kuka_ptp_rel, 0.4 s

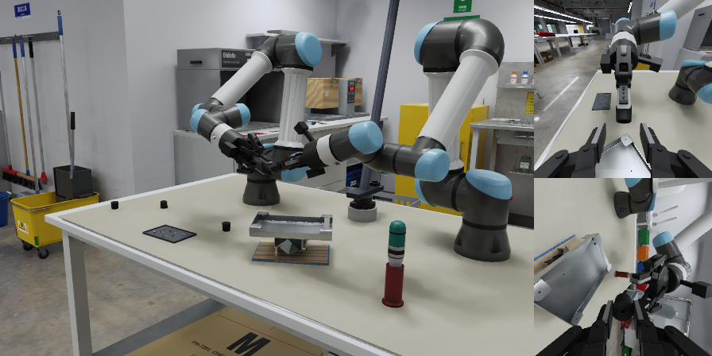R joints -5 -8 133 114 23 -13, 430 -95 245, 0 92 -39, 0 39 92, 26. L joints 12 7 130 165 26 -60, 431 -18 249, 0 -92 -38, -100 0 0, 46. Camera 1437 779 503, -74 -63 -22, -65 76 0

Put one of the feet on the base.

R: PTP_REL {A1 -0.11, A2 0.11, A3 0.00, A4 -0.54, A5 -0.33, A6 -0.36}
R: GRIP(16.8)
L: PTP_REL {A1 3.32, A2 4.19, A3 -1.55, A4 8.43, A5 1.68, A6 6.45}
